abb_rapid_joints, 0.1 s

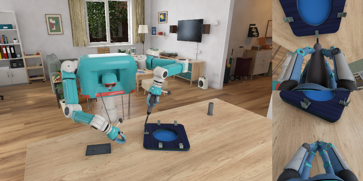R joints 32 5 -23 74 56 -77 68, 468 8 42, -1 70 -72, 77 -45 -45, 0, tips 0 -3 123, 4 0 123, 0 6 124, -6 0 124. L joints 67 68 -61 116 -83 76 80, 408 214 232, -2 -28 -96, 95 30 -10, 22, tips 0 17 122, 18 0 122, 0 -18 122, -17 0 122. Torso joints 473. Base. Camera 1447 -210 703, -91 28 -32, 30 95 -2
T_ROB_R: MoveAbsJ [32.4,4.6,-22.5,73.9,55.7,-77.0,68.1], vmax, fine, tool0;
T_ROB_R: g_MoveTo 0.0;
T_ROB_R: Set_thumb [0.0,-3.5,122.8];
T_ROB_R: Set_index [4.5,0.0,122.8];
T_ROB_R: Set_middle [0.0,5.7,123.8];
T_ROB_R: Set_ring [-6.3,0.0,123.8];
T_ROB_L: MoveAbsJ [67.0,67.5,-60.9,116.2,-82.8,76.4,79.8], vmax, fine, tool0;
T_ROB_L: g_MoveTo 21.8;
T_ROB_L: Set_thumb [0.0,17.4,122.1];
T_ROB_L: Set_index [17.9,0.0,122.3];
T_ROB_L: Set_middle [0.0,-17.8,122.4];
T_ROB_L: Set_ring [-17.2,0.0,122.3];
Set_torso [472.8];
Set_base [0.0,0.0,0.0];

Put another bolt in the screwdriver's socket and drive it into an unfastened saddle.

T_ROB_R: MoveAbsJ [32.4,4.6,-22.5,74.0,55.7,-77.0,68.1], vmax, fine, tool0;
T_ROB_R: Set_thumb [0.0,17.9,107.0];
T_ROB_R: Set_index [-25.3,0.0,97.0];
T_ROB_R: Set_middle [0.0,-26.3,96.7];
T_ROB_R: Set_ring [26.5,0.0,96.6];
T_ROB_L: MoveAbsJ [67.4,62.5,-60.6,110.5,-81.8,72.7,96.3], vmax, fine, tool0;
T_ROB_L: g_MoveTo 7.3;
T_ROB_L: Set_thumb [0.0,-12.6,99.2];
T_ROB_L: Set_index [-24.1,-4.0,84.3];
T_ROB_L: Set_middle [-1.0,25.1,79.4];
T_ROB_L: Set_ring [24.7,-3.0,82.3];
